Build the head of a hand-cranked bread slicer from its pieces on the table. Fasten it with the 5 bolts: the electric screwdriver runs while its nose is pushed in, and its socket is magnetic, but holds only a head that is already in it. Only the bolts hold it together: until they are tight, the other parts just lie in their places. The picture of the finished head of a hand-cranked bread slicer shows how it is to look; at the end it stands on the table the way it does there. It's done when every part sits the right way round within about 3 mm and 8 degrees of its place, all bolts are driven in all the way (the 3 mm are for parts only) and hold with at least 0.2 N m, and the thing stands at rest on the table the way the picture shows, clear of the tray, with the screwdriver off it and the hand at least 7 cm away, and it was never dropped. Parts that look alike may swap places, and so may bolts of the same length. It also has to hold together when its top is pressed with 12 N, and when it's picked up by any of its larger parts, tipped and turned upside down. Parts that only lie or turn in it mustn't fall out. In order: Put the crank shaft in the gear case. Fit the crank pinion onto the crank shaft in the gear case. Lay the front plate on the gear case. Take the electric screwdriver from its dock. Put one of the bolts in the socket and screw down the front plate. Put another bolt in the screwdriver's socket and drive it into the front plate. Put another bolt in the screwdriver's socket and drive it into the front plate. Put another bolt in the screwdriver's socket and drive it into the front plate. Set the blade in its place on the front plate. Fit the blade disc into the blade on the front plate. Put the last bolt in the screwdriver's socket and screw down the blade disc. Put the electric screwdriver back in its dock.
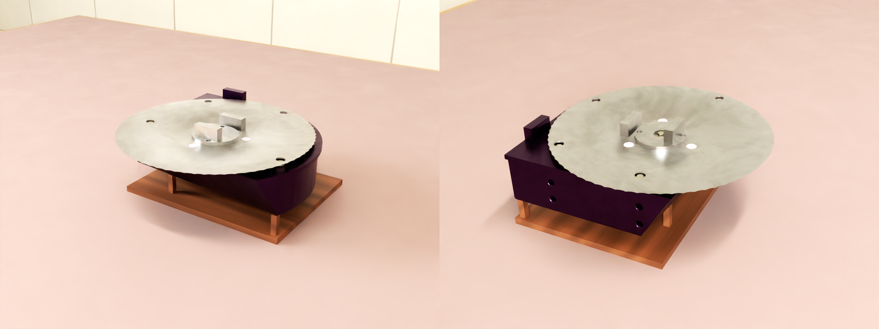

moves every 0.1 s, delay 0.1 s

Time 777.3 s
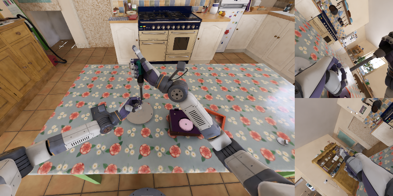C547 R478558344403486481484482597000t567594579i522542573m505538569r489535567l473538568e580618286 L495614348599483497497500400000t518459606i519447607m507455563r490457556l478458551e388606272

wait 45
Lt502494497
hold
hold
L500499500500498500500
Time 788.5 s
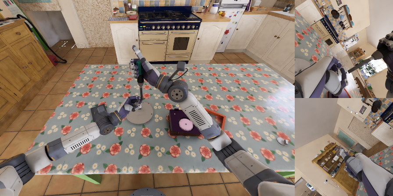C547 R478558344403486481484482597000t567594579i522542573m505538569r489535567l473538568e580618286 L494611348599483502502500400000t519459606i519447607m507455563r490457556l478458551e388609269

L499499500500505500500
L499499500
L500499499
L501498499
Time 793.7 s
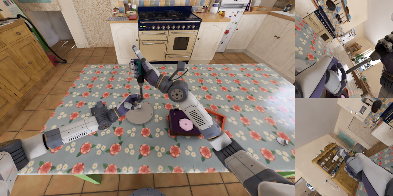C547 R478558344403486481484482597000t567594579i522542573m505538569r489535567l473538568e581618286 L495610348598483490489500401000t518459606i519447607m507455563r490457556l478458551e386600276

L500500501500509500500
L499500500500510500500
L499500500500510501500
L500500501500510501500
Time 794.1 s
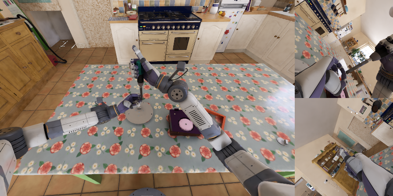C547 R478558344403486481484482597000t567594579i522542573m505538569r489535567l473538568e581618286 L494610348596483476476500403000t518459606i519446607m507455563r490457556l478458551e386592284

L501500501500510500500
L501500501500510500500
L500500500500509500500
L500500500500509500500
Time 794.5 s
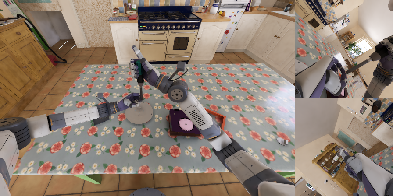C547 R478558344403486481484482597000t567594579i522542573m505538569r489535567l473538568e581618286 L494610347591483463462500407000t518459606i519447607m507455563r490457556l478458551e388587290

L500500500500510500500e510489514
L500500501500510500500
L500500501500510500500
L500501500500509500500
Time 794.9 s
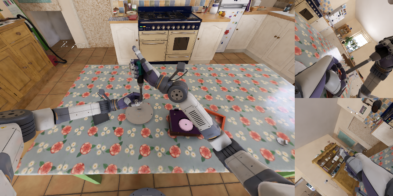C547 R478559344403486481484482597000t567594579i522542573m505538569r489535567l473538568e581618286 L494610347585483451450500413000t518459606i519447607m507455563r490457556l478458551e392584296

L500500500501509500500
L500500501500510500500
L501500501500510500500
L501500501500509500500
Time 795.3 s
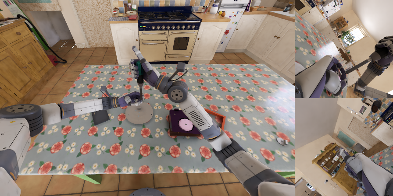C547 R478559344403486481484482597000t567594579i522542573m505538569r489535567l473538568e581618286 L494610347577483439438500421000t518459606i519447607m507455563r490457556l478458551e397582300

L501500501500507500500
Rr500501495
hold
hold
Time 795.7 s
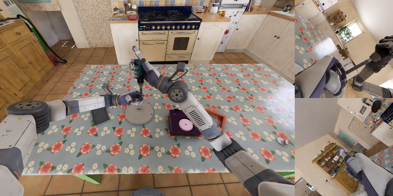C547 R478559344403486481484482597000t567594579i522542573m505538569r489535567l473538568e581618286 L494610347572483433432500426000t518459606i519447607m507455563r490457556l478458551e401582303

hold
hold
hold
hold
hold
hold
hold
hold
hold
hold
hold
hold
hold
hold
hold
hold
hold
hold
hold
hold
hold
Lt501493496
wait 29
Lt502493496
hold
Lt501495497i501504498
Lt500498499i500501499
Lt500501500i500499500
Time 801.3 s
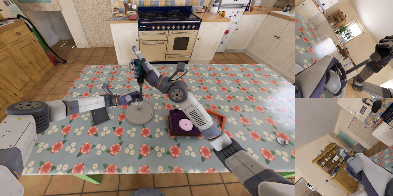C547 R478559344403486481484481597000t567594579i522542573m505538569r489535567l473538568e581618286 L494610347573483433432500426000t518459606i519447607m507455563r490457556l478458551e401582303

R501499500 Lt499503500i499497500
Lt500504500i500497500
Lt500503500m500500501r500500501l500500501
L500500499t500502500i500498500m500501505r500501502l500502504
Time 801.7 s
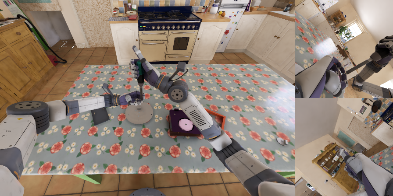C547 R478558344403486481484482597000t567594579i522542573m505538569r489535567l473538568e581618286 L494610347573483433432500426000t518462606i519444607m507455563r490457556l478458551e401582303

Lm500502507r500502506l500501503
Lt499504500i499496500m500502508r500501504l501502505
Lm500500506r500503504l500500503
R500500499 Lm500500502r500502503l500500503
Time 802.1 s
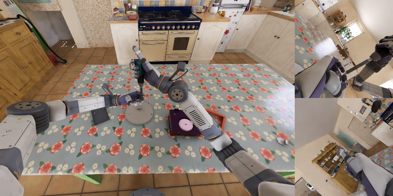C547 R478558344403486481484482597000t567594579i522542573m505538569r489535567l473538568e581618286 L494610347573483433432500426001t518465606i518441607m507458571r490459561l479460555e401582303

Lm500499502r500501503l500500502
Lr500500502
R500499500 Ll500500501
R500498500 Lm499500501r500499502l500500501
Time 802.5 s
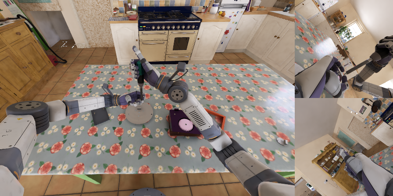C547 R478559344403486481484482597000t567594579i522542573m505538569r489535567l473538568e581618286 L494610347573483433432500426004t517467606i518439607m507457573r490461564l478460558e401582303

R500494500 L498501502
R501489499 L495502504l501501501
R505485500501502500500 L492504506
R511485501501503500500 L490504508
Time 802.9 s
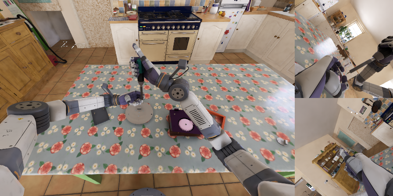C547 R479556344403486481484482597000t567594579i522542573m505538569r489535567l473538568e580617287 L492611348573483433432500426004t517467606i518439607m506457574r490460566l479461559e401582303

R522499501501506501500 L491504508
R533514501501509502500 L496504506501501501500
R541520501502511502500 L509507504504505507500
R544517501502512503500 L522510504507510513500
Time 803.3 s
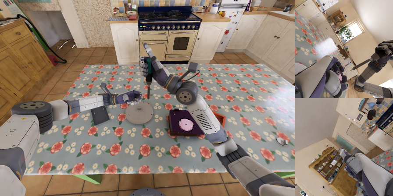C547 R489557345402484491495480598000t567594579i522542573m505538569r489535567l473538568e584620281 L490613351572485432431500427004t517467606i518439607m506457574r490460566l479461559e403583304

R545515501502512503500 L535514505510514517500
R545516502502511502500 L541516504512516519500
R545517502503511502500 L536514504512514516500
R543517501503511502500 L524510503509510511500
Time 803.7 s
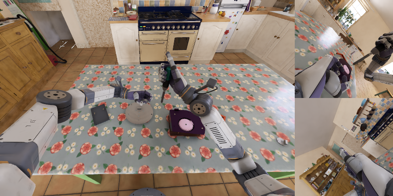C547 R508564346402481508512477597000t567594579i522542573m505538569r489535566l473538568e594624266 L503620352557512419419491442004t517467606i518439607m506457574r490460566l479461559e419578313

R541518501503512502500 L511505501505505506500
R541518501503512502500 L503501500
R542519503503511502500
R543520505503511502500e524488477
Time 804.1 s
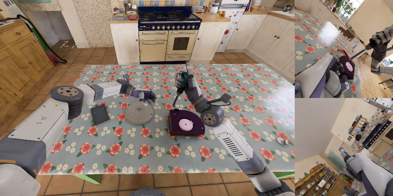C547 R527571347406477524530473592000t567594579i522542573m505538569r489535566l473538568e605621252 L508623353551521416416488447004t517467606i518439607m506457574r490460566l479461559e429576316

R543518504503512502500e516493477
R541518502503512502500
R537518501502510501500
R531519501502508501500
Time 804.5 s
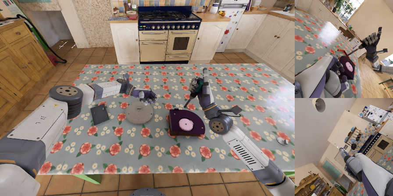C547 R545579349412472538545471584000t567594579i522542573m505538569r489535566l473538568e614615243 L508622353551521416416488446004t517467606i518439607m506457574r490460566l479461559e429576316

R518519502501505501500
R506519502501502500500
R499511501
hold
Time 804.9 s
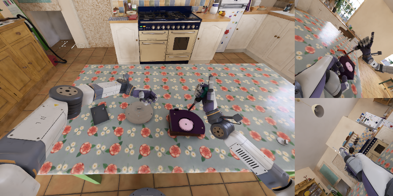C547 R552587350414471543550470581000t567594579i522542572m505538569r489535566l473538568e618612239 L507622353551521416416488446004t517467606i518439607m506457574r490460566l479461559e429576316

R499499500499500500500
hold
R500500500
hold
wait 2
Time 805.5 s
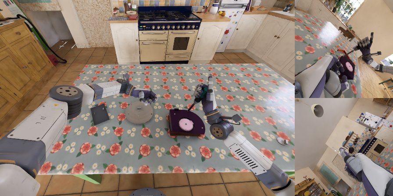C547 R551587350414471543551470581000t567594579i522542572m505538569r489535566l473538568e618613239 L508622353551521416416488446004t517467606i518439607m506457574r490460566l479461559e429576316

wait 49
R501500499
R503500497
R503500497
hold
hold
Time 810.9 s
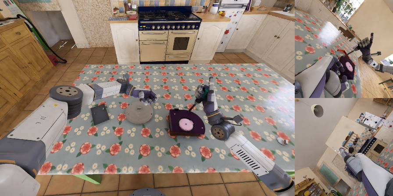C547 R552587349414471543551470581000t567594579i522542572m505538569r489535566l473538568e618612238 L508622353551521416416488446004t517467606i518439607m506457574r490460566l479461559e429576316

hold
hold
hold
hold
R500499500
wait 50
R499501499
hold
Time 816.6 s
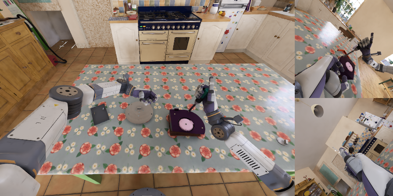C547 R552587349414471543551470581000t567594579i522542572m505538569r489535566l473538568e619612238 L508622353551521416416488446004t517467606i518439607m506457574r490460566l479461559e429576316

R500502499
R500502499
hold
R500501500
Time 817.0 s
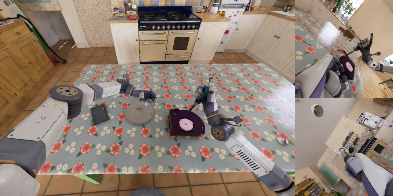C547 R552588349414471543551470581000t567594579i522542572m505538569r489535566l473538568e619612238 L508622353551521416416488446004t517467606i518439607m506457574r490460566l479461559e429576316

hold
hold
hold
R500499500
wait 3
R500500499
hold
R500501499
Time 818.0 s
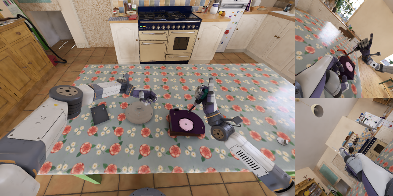C547 R552588349414471543551470581000t567594579i522542572m505538569r489535566l473538568e619612238 L508622353551521416416488446004t517467606i518439607m506457574r490460566l479461559e429576316

R501501498
hold
R501500498
R500501498
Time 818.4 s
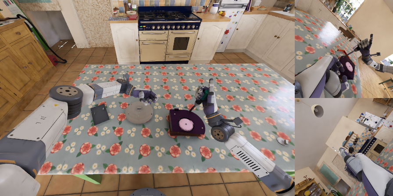C547 R553589348414471543550470581000t567594579i522542572m505538569r489535566l473538568e619611238 L508622353551521416416488446004t517467606i518439607m506457574r490460566l479461559e429576316

R500501498
R501501498
hold
R501501498
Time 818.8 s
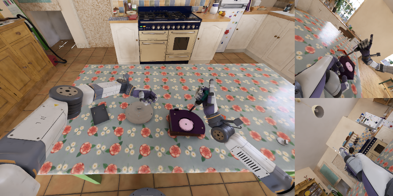C547 R553589348414470542550470581000t567594579i522542572m505538569r489535566l473538568e619611237 L508622353551521416416488446004t517467606i518439607m506457574r490460566l479461559e429576316

R500501499
R499500505496501498500
R497500512493501497500i500500496
R495501515491500496500
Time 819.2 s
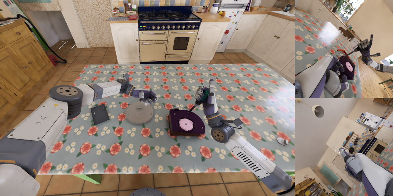C547 R553589348414471543551470581000t567594579i522542572m505538569r489535566l473538568e619611237 L508622353551521416416488446004t517467606i518439607m506457574r490460566l479461559e429576316

R494501515491500496500
R494499515492500496500
R495499514492500496500m500502494
R496500512493501497500
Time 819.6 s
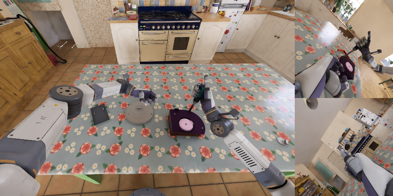C547 R550590354413480545549477584000t567594579i522541572m505537569r489535566l473538568e614616240 L508622353551521416416488446004t517467606i518439607m506457574r490460566l479461559e429576316

R497502508495501498500
R498502504
hold
Rl499500497
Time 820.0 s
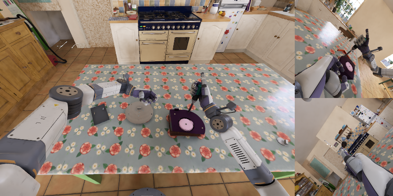C547 R549591358413486547549482585000t567594579i522541572m505537569r489534566l473538568e606622241 L508622353551521416416488446004t517467606i518439607m506457574r490460566l479461559e429576316

hold
hold
hold
Rl500501496
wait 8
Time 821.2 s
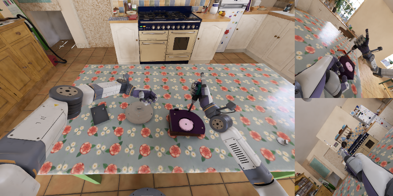C547 R549591358413486547549482585000t567594579i522541572m505537568r489534566l472537567e606623241 L508622353551521416416488446004t517467606i518439607m506457574r490460566l479461559e429576316

hold
hold
hold
hold
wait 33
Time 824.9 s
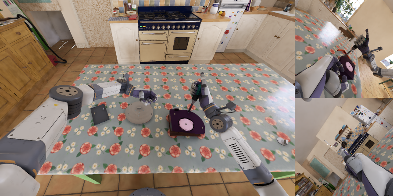C547 R549591358413486547549482585000t567594579i522541572m505537568r489534566l472537567e606623241 L508622353551521416416488446004t517467606i518439607m506457574r490460566l479461559e429576316

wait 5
R499500500499500499500
R499502501
R499503501i500500496
R499504500
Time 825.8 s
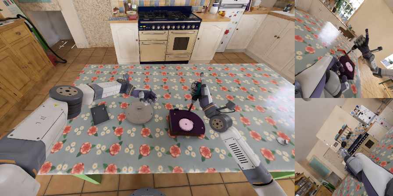C547 R548591359413486547549482585000t567594579i522541572m505537568r489534566l472537567e605623241 L508622353551521416416488446004t517467606i518439607m506457574r490460566l479461559e429576316

R500505500
R501507501
R501507501
hold
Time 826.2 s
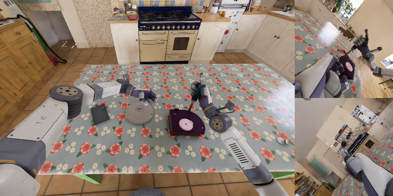C547 R548592359413487547549482585000t567594579i522541572m505537568r489534566l472537568e606623241 L508622353551521416416488446004t517467606i518439607m506457574r490460566l479461559e429576316

R500505500
R500505501
R500506501
hold
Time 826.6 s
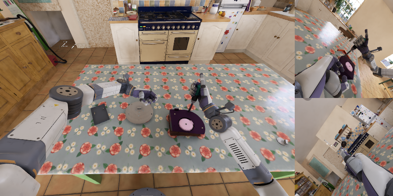C547 R548592359413487547549482585000t567594579i522541572m505537568r489534566l472537568e606623241 L508622353551521416416488446004t517467606i518439607m506457574r490460566l479461559e429576316

hold
R501505501
hold
R501505500
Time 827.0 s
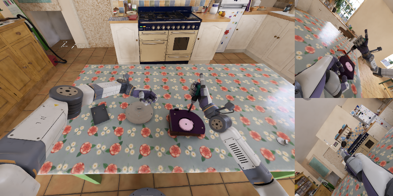C547 R548592359413487547549482585000t567594579i522541572m505537568r489534566l472537568e606622241 L508622353551521416416488446004t517467606i518439607m506457574r490460566l479461559e429576316

R500506500
hold
hold
hold
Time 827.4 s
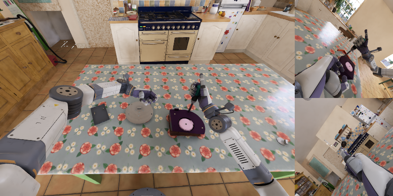C547 R548592359413487547549482585000t568594579i522541572m505537568r489534566l472537568e607622241 L508622353551521416416488446004t517467606i518439607m506457574r490460566l479461559e429576316

hold
hold
hold
hold
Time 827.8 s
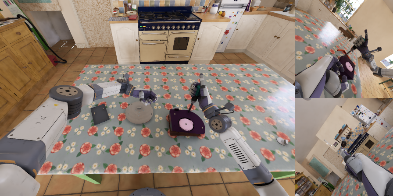C547 R548592359413487547549482585000t568594579i522541572m505537568r489534566l472537568e607622241 L508622353551521416416488446004t517467606i518439607m506457574r490460566l479461559e429576316

hold
R500506501
hold
hold
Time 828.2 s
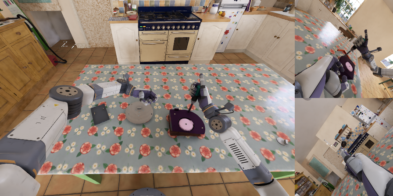C547 R548593359413487547549482585000t568594579i522541572m505537568r489534566l472537567e607622241 L508622353551521416416488446004t517467606i518439607m506457574r490460566l479461559e429576316

hold
hold
hold
hold
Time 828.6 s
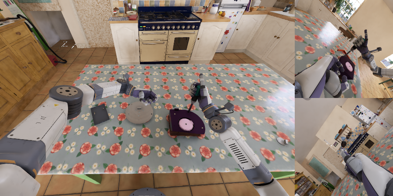C547 R548593359413487547549482585000t568594579i522541572m505537568r489534566l472537567e607622241 L508622353551521416416488446004t517467606i518439607m506457574r490460566l479461559e429576316

hold
hold
hold
hold
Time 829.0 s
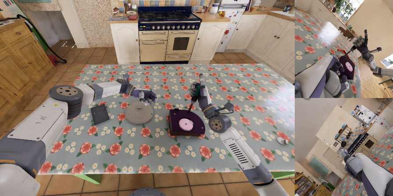C547 R548593359413487547549482585000t568594579i522541572m505537568r489534566l472537567e607622241 L508622353551521416416488446004t517467606i518439607m506457574r490460566l479461559e429576316

Rr500502495
Ri500500496m500502494r500502495l500501496
hold
hold
